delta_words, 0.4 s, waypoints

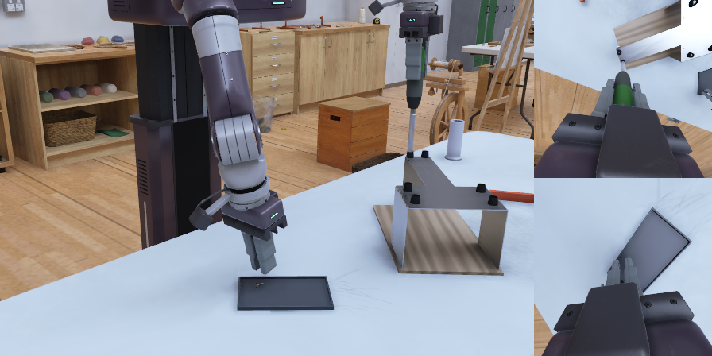R -3 428 838, 17 97 18, 73 0 -69, 10. L 309 169 1183, 4 100 -2, -51 0 -86, 32. Base. Camera 1231, 0 32 95, 100 -1 0

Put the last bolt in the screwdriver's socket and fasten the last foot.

R right 0 open 1 L right 1 away 2 tipaway 0 close 10 B500500500
